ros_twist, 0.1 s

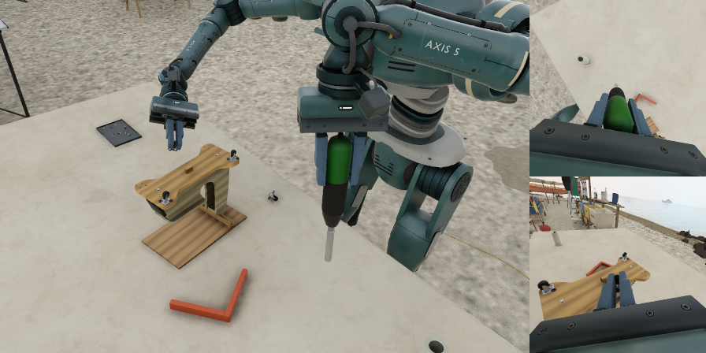R 527 -226 235, 46 84 -30, 87 -36 32, 8. L 510 264 424, 7 12 -99, 82 -58 -1, 34. Base. Camera 896 612 800, -48 -64 -60, -80 60 0

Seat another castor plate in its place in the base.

right_twist: {linear: {x: 0.185, y: 0.077, z: -0.003}, angular: {x: 1.06, y: 0.40, z: -0.16}}
right_gripper: {position: 0.000}
left_twist: {linear: {x: 0.000, y: 0.000, z: 0.000}, angular: {x: 0.00, y: 0.00, z: 0.00}}
left_gripper: {position: 0.000}
cmd_vel: {linear: {x: 0.000, y: 0.000}, angular: {z: 0.00}}
